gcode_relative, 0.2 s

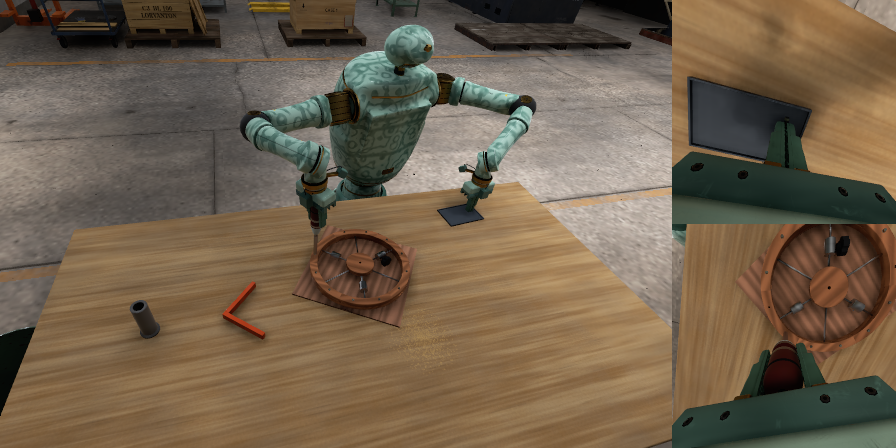R 439 -485 943, -3 10 -99, 97 26 0, 35. L 472 168 775, 0 0 -100, 13 99 0, 2. Base. Camera 1128 -873 1631, -62 41 -66, 50 86 6

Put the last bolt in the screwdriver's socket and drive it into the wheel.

T1 G91 G1 X0.0 Y0.0 Z0.0 A0.0 B0.0 C0.0 S24.7
T2 G91 G1 X0.0 Y0.0 Z0.0 A0.0 B0.0 C0.0 S0.0
